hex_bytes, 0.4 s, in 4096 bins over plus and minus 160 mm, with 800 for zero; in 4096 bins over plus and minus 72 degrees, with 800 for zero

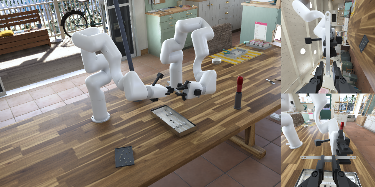R 106 684 1344, 80 25 54, 56 0 -83, 17. L 169 692 1334, -80 -26 -54, -22 97 -14, 22. Camera 920, -4 46 89, 100 8 0

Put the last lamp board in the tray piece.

7D37E177F7FA7C9891E5480977659D78380F8C7C13
